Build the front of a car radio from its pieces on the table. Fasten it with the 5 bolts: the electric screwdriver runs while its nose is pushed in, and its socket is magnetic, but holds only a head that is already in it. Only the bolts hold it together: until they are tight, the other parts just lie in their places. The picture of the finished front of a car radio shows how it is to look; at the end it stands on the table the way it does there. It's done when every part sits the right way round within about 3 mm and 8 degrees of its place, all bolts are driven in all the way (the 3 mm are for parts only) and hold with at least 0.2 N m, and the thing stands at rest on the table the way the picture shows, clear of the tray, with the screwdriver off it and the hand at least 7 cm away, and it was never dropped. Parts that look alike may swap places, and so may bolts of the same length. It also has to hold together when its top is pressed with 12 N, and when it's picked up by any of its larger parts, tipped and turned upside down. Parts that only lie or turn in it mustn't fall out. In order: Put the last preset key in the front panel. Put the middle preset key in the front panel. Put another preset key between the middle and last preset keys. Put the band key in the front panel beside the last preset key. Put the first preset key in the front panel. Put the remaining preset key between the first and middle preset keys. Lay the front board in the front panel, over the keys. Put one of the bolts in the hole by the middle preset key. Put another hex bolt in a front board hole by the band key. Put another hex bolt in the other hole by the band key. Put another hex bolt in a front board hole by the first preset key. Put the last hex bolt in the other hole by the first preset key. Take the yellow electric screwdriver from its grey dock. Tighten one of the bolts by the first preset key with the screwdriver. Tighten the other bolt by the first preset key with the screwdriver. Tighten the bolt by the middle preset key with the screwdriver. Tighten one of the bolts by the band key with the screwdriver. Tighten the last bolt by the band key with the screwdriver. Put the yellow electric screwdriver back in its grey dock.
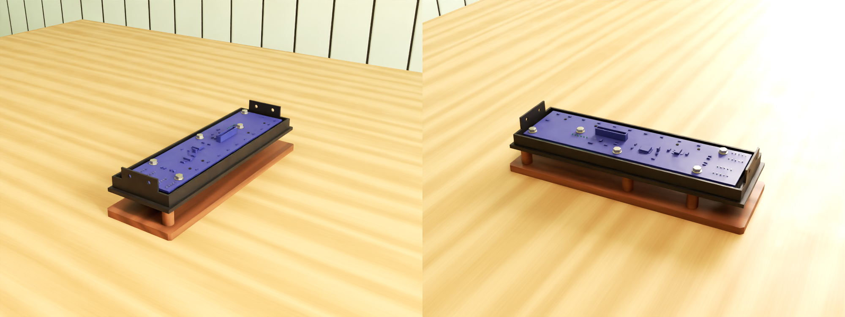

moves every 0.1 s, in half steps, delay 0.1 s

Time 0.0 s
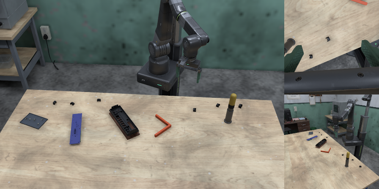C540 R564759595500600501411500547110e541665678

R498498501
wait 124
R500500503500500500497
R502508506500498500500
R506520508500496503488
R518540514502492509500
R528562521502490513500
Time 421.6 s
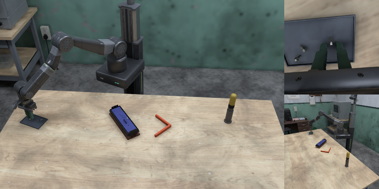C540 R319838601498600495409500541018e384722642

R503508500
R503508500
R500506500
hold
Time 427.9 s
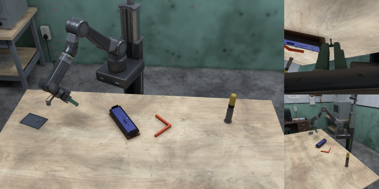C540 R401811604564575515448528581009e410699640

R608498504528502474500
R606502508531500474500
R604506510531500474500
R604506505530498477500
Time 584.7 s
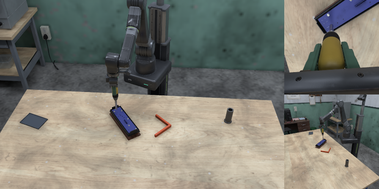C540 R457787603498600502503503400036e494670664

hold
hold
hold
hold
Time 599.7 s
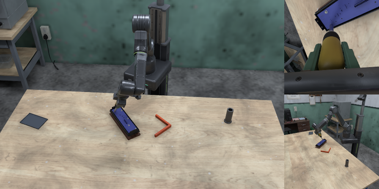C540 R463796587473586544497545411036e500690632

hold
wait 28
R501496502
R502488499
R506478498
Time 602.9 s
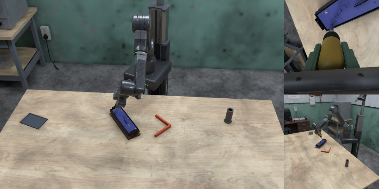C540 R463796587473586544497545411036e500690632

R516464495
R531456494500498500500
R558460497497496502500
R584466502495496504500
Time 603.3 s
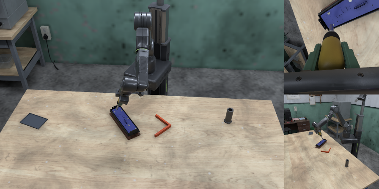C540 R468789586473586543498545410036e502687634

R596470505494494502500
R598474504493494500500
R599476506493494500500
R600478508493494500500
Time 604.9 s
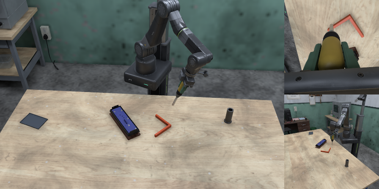C540 R557773590472595515511519402036e537678657

R602490504491500492500
R602490504493502490500
R601490502493502490500
R601494502493502490500
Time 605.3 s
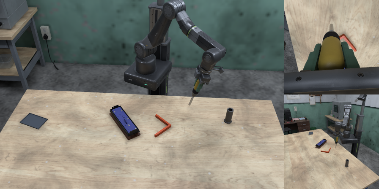C540 R579771590478597510512512401036e545681658

R602494504493504490500
R601494505494506489500
R602496504493506488500
R602500504493506488500
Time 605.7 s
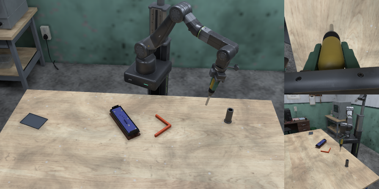C540 R602771591485599506509507401036e555686658

R602502504495506486500
R598502504495506486500
R590504503496506488500
R574508502497506490500
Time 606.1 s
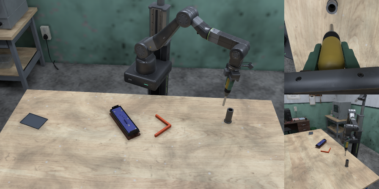C540 R624772592494600502505502400036e565693658

R543512501497504492500
R513514500
R497506500
R497500500
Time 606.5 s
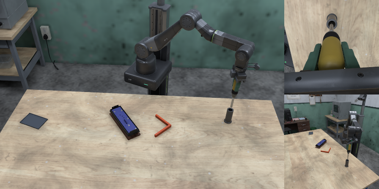C540 R632775592498600501503501400036e570697657

hold
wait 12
R497498500
R496500501
R497504502
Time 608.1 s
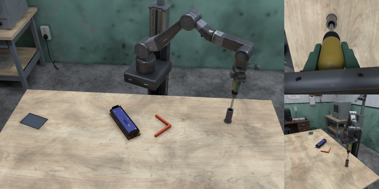C540 R632775592498600501503501400036e570697657

R498508501
R497516500
R496524501
R496530501
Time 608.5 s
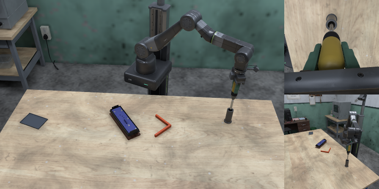C540 R632779592498600501503501400036e570698657

R497536502
R497544500
R499550498
R500550500
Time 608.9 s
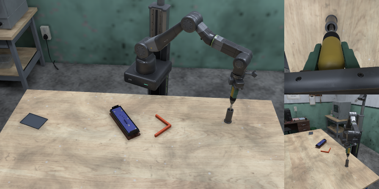C540 R632788592498600501503501400036e572700656

R498548501
R497540502
R497534502
R498524501
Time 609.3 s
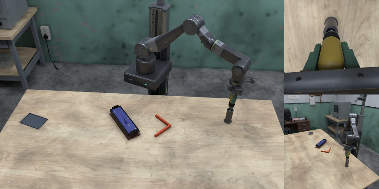C540 R632799592498600500503501400036e574703654

R498516501
R498508501
R497504500
R497502500
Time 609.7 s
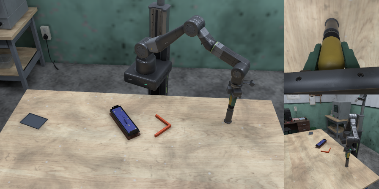C540 R632803592499600501503501400036e575705653

hold
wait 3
R499502498497500500524
hold
hold
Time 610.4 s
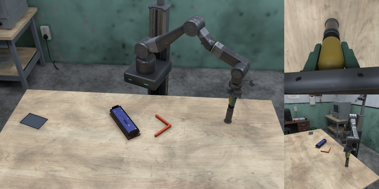C540 R632803592499600501503501400036e575705653

hold
hold
hold
R497496502
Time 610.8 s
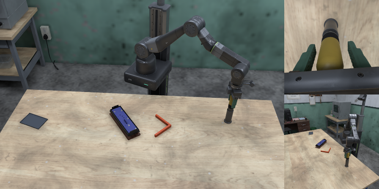C540 R632803592499600500503500400060e575705653

R497490502
R498480501
R497464500
R497448500
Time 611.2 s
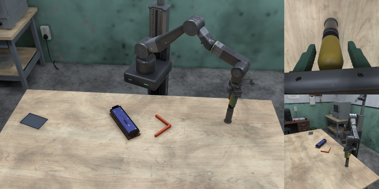C540 R632800592499600500503500400060e575704654

R497436500
R498432501
R500432500
R500438500
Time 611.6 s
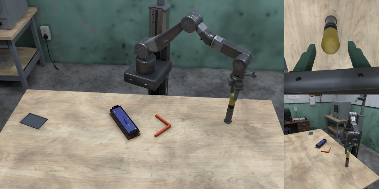C540 R632787592499600500503500400060e572700656

R500452500
R498470501
hold
R497496500
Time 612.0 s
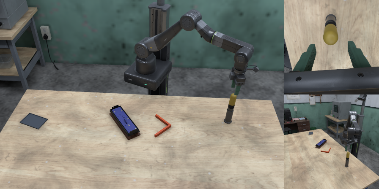C540 R632778592499600500503500400060e570698657

hold
hold
hold
hold
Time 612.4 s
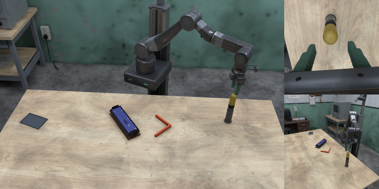C540 R632778591499600500503500400060e570698657

hold
hold
hold
hold
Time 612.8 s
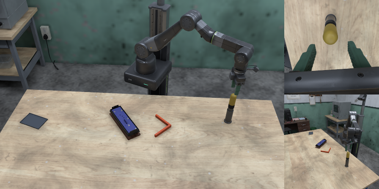C540 R632778591499600500503500400060e570698657

hold
hold
hold
hold
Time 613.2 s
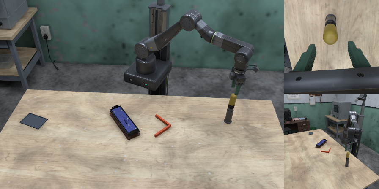C540 R632778591499600500503500400060e570698657

done
